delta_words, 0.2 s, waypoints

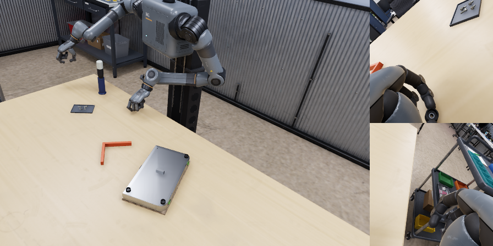R -660 714 1572, 0 100 0, -91 0 -42, 15, tips 17 25 107, 26 68 109, 6 43 75, -13 41 67. L -199 843 1287, -1 100 -1, 67 2 74, 6, tips 17 -29 108, 25 -60 109, 6 -44 68, -13 -41 61. Base. Camera 848, 5 57 82, 100 -9 0

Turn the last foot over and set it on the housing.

R open 1t500500500i500500500m500500500r500500500 L right 1 down 3 near 2 tipaway 2 tipleft 2 close 2t500498500i500502499m500500502r500500502 B500500500
